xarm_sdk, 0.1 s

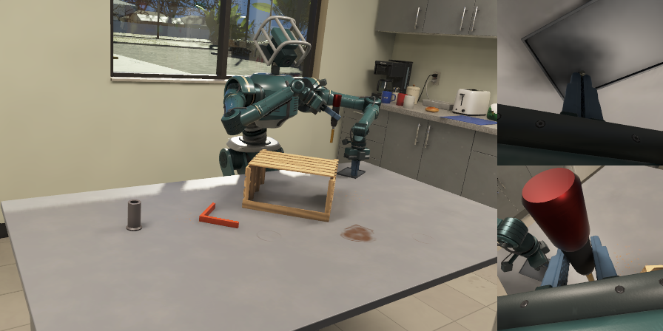R 476 8 303, 54 68 -49, 78 -62 0, 29. L 421 226 16, 0 1 -100, 23 97 1, 2. Base. Camera 1801 -1319 589, -79 54 -28, 54 84 8
right.set_servo_cartesian([476.0, 7.9, 303.0, 179.6, -60.9, 51.9])
right.set_gripper_position(224)
left.set_servo_cartesian([420.9, 226.4, 15.8, 179.6, 0.1, 167.0])
left.set_gripper_position(13)
base.move(0.0, 0.0, 0.0)

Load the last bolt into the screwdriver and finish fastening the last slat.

right.set_servo_cartesian([476.0, 7.9, 305.0, 179.6, -60.9, 52.0])
right.set_gripper_position(1)
left.set_servo_cartesian([425.7, 224.4, 26.8, 177.7, -0.6, 170.0])
left.set_gripper_position(0)
base.move(-0.1, -0.1, 0.0)
